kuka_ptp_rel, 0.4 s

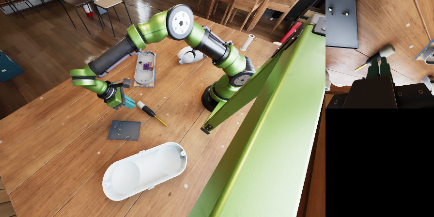R joints -34 55 32 64 -62 114 -31, 302 346 84, -24 -35 -90, 84 -54 -1, 9. Camera 21 451 527, 30 -36 -88, -77 -64 0

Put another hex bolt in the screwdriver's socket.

PTP_REL {A1 5.80, A2 -6.19, A3 8.44, A4 11.98, A5 2.23, A6 -23.44, A7 -6.70}
GRIP(9.3)
